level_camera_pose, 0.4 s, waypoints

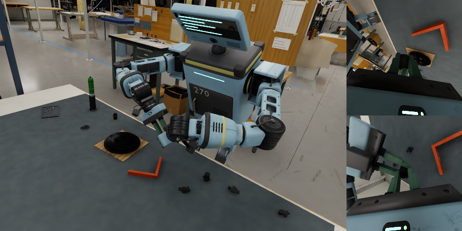R 13 503 776, 55 71 -43, -70 68 23, 21. L 30 523 762, -13 72 68, -80 32 -50, 22. Base. Camera 1466, 4 47 88, 100 -10 0
R503626444555571457430568523021 L507631440487572568420532450022 B500500500

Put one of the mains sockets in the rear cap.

R503626444555571457430568522000 L507631441487572568420532450036 B500499500
